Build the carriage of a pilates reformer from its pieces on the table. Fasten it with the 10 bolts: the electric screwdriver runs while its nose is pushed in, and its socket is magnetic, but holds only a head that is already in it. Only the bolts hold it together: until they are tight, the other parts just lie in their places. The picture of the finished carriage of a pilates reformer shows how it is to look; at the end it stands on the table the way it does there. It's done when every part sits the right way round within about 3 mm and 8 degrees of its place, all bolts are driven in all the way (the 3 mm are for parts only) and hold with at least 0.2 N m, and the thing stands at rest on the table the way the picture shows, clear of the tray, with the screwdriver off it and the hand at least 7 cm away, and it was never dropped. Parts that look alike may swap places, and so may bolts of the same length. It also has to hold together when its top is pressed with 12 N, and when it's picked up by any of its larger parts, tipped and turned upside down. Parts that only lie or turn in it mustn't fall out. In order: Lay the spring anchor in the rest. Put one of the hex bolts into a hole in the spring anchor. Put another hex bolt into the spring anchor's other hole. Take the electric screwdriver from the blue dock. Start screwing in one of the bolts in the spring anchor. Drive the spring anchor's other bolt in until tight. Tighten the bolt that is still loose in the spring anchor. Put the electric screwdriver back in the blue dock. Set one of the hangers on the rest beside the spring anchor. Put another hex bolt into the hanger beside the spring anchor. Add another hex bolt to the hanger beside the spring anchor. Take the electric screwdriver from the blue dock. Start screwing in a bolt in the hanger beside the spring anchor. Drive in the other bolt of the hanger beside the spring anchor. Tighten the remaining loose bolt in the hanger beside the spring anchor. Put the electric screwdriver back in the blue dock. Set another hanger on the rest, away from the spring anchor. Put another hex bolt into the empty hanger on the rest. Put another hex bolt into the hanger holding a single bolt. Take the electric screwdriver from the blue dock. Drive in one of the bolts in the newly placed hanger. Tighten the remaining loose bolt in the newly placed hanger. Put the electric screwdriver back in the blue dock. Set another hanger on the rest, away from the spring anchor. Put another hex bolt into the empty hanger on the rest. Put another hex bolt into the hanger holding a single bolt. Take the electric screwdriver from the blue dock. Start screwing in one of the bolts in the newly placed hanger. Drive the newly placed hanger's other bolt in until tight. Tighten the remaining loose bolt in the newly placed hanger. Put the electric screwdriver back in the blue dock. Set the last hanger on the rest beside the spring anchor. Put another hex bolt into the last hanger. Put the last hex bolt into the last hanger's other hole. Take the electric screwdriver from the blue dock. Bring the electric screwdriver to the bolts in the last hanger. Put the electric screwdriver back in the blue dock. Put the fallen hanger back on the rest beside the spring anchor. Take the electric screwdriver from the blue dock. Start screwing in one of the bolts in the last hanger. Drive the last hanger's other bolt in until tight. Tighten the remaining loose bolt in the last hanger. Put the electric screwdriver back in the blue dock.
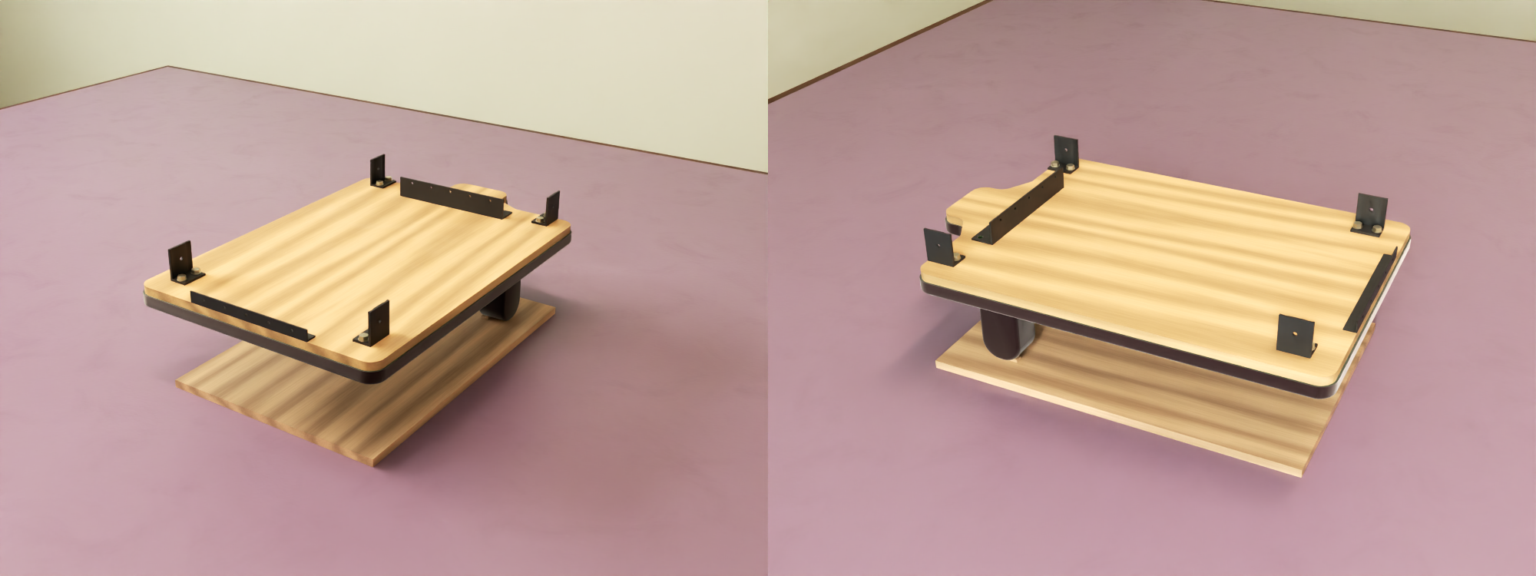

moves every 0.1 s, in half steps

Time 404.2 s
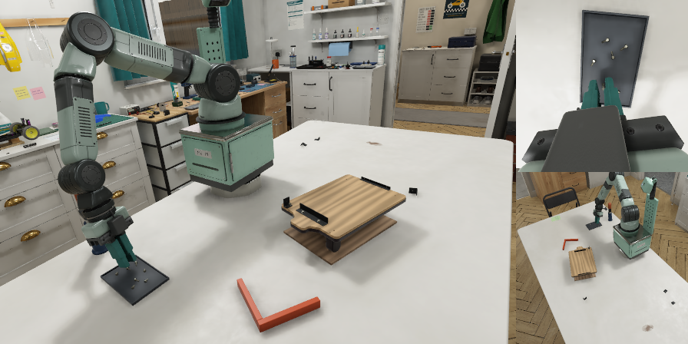C525 R409624405525596489459500409012e397499455

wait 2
R500502500500502500500
R500512500500508498500
R502518498498512498500
R502518498
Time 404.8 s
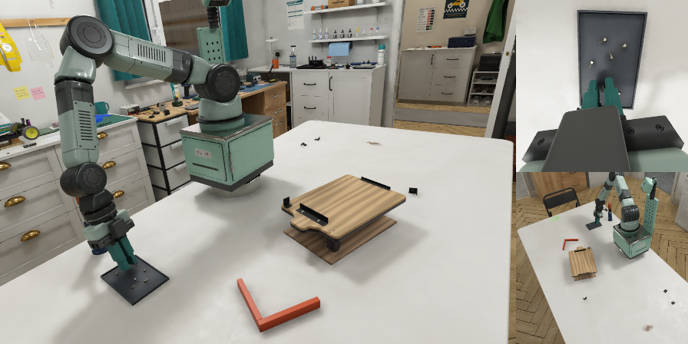C525 R410627404525596487454500411012e397501455

R502514500500502500500
R500512500
hold
R500502500
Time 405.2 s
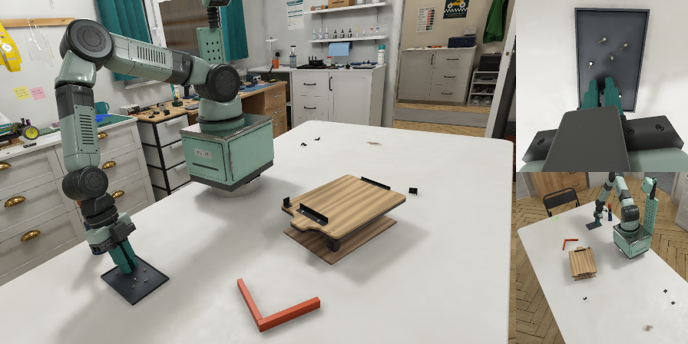C525 R410629404525596487454500411012e397502454

R500500500500500500488
hold
hold
hold
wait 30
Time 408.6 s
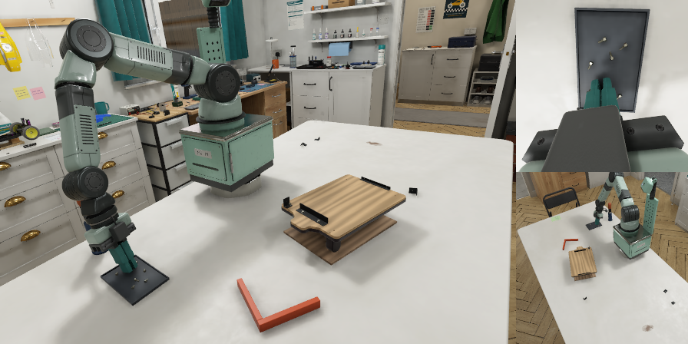C525 R410629404525596487454500411006e397502454

R512492497500504500500
R533476491500512500500
R560464484500520500500
R582460480500526500500
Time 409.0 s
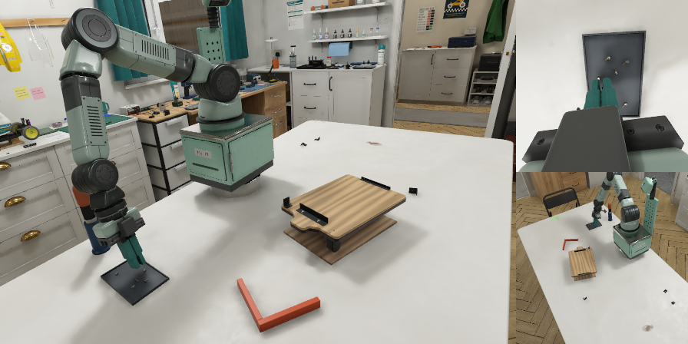C525 R418624402523596484445500417006e401497452

R596458481500530500500
R602458484500532500500
R603460490500532500500
R605462498500532500500
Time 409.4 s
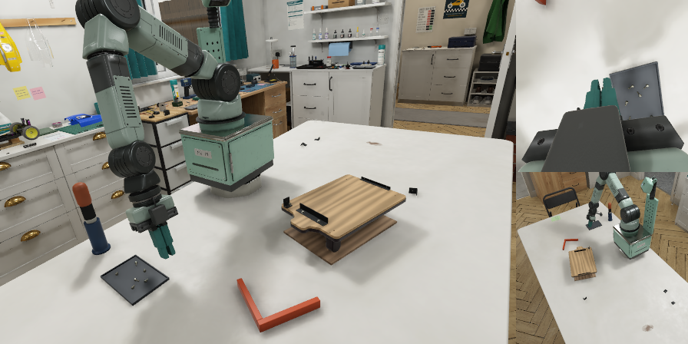C525 R440615399519596479427500432006e419486445

R604462504500532500500
R604464510500534500500
R599468518500534498500
R598470525500534498500
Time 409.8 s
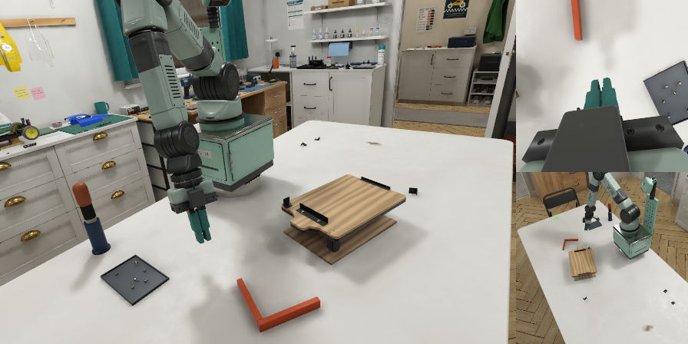C525 R461608401514596475412500452006e440476442

R594474529502532500500
R597474533502532500500
R595478539500532500500
R592480547500530500500
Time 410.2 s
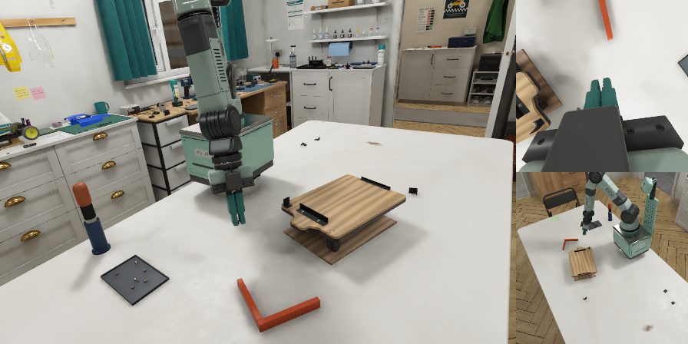C525 R481603408508596473403500474006e463469444

R589484553500530500500
R593486559500530500500
R590488563500530500500
R586490563500528500500e603490560
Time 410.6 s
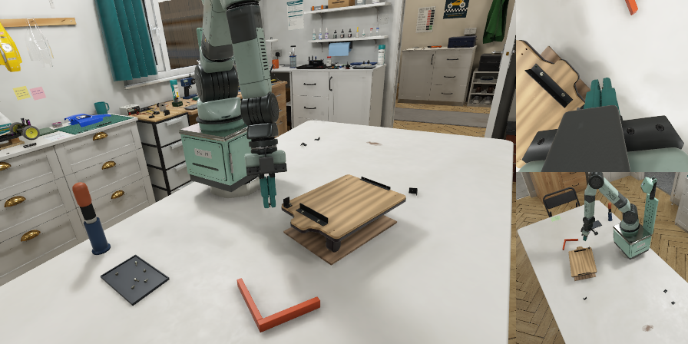C525 R500600421502596472400501496006e485465453

R588494569500528500500
R581500572502528500500
R578508572500526500500e593508573
R568518563500522500500
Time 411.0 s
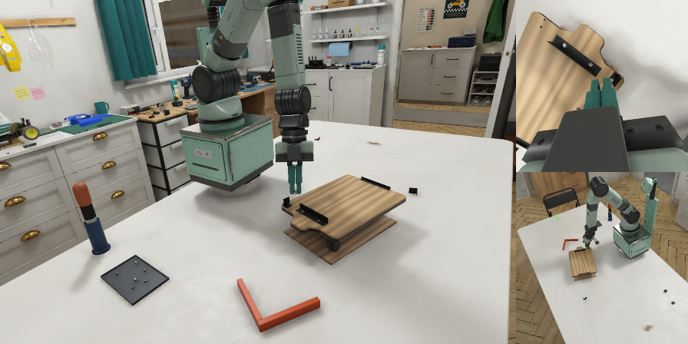C525 R517601435496596472401500515006e507465468

R551528551500516500500
R531530531500510500500
R517526516
R506514505502502498500
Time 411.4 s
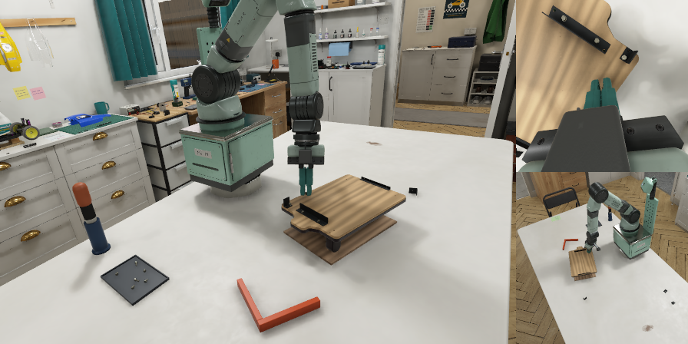C525 R523606441494596473402500522006e516470470

hold
R500500500500500500500
hold
hold
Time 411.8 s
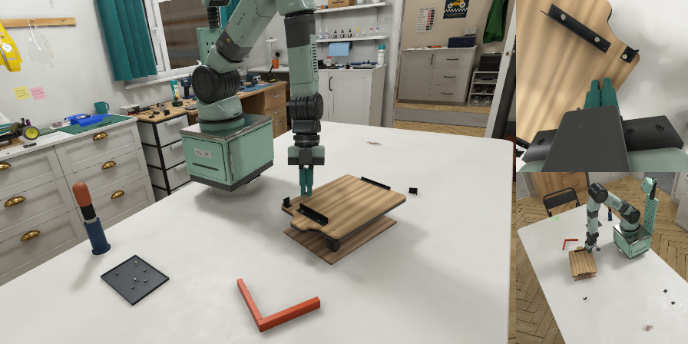C525 R523606441494596473402500522006e516470470

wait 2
R498504498
R498510496
R500512498
R500508500
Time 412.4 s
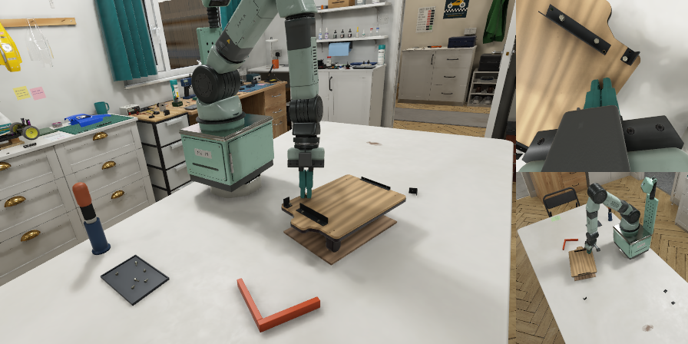C525 R523608440494596473402500522006e516471468

R500504500
R500500500500500500514
R500500500500500500507
hold
